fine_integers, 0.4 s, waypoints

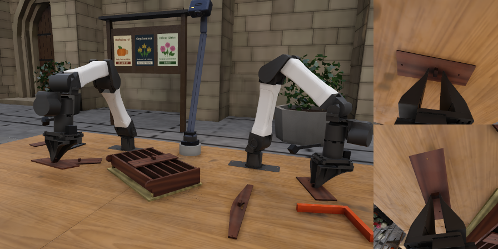R 493 -288 87, 13 2 -99, -98 16 -12, 16. L 199 514 22, 0 -1 -100, -95 -32 0, 31. Camera 1119 433 368, -91 -37 -19, -38 93 1
49299,-28799,8748,-19631,23127,-1054,1641,19948,51424,2151,25437,-18323,97,3069

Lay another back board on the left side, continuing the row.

47007,-22437,11288,-14394,26048,-628,1146,19935,51409,2135,25433,-18287,100,3069
